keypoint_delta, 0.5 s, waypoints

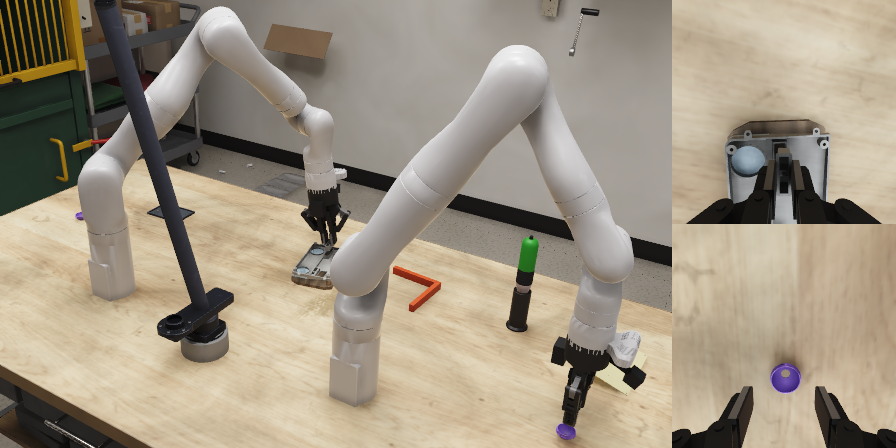R 445 842 983, 0 100 0, -53 0 -85, 52. L 1 846 1618, 14 99 1, 94 -13 -33, 12. Camera 917, 1 45 89, 100 -2 0

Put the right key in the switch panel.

R500500500 L498508499496501501505500498
